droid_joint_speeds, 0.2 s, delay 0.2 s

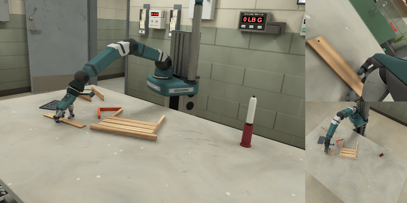R joints -24 64 56 23 -12, 752 316 -3, 7 -11 -99, 83 56 0, 29, tips 16 17 107, 16 77 108, 6 44 74. Torso joints 508. Base. Camera 905 1599 501, -42 -86 -29, -90 42 6

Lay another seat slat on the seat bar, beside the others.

[0.00, 0.02, -0.01, 0.00, 0.00, 0.95, 0.005, 0.023, -0.002, 0.006, -0.019, -0.006, 0.000, 0.000, -0.005, 0.000, 0.000, 0.000, 0.00]
